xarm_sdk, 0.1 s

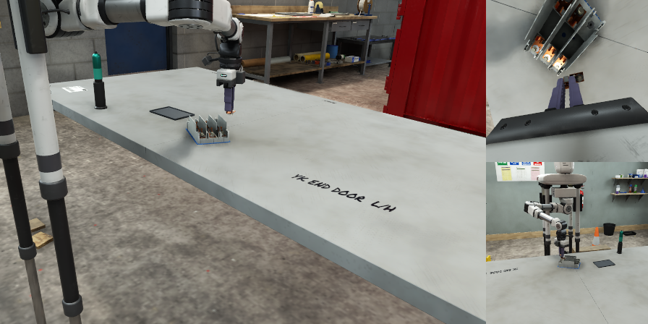R 680 -137 866, 0 0 -100, 88 48 0, 9. Base. Camera -193 -1081 1210, 65 65 -38, 72 -69 4
arm.set_servo_cartesian([680.5, -137.2, 866.2, 180.0, 0.2, 118.7])
arm.set_gripper_position(72)
base.move(0.0, 0.0, 0.0)

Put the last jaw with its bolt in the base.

arm.set_servo_cartesian([684.8, -115.3, 867.0, 180.0, 0.3, 128.3])
arm.set_gripper_position(0)
base.move(0.0, -0.1, 0.0)
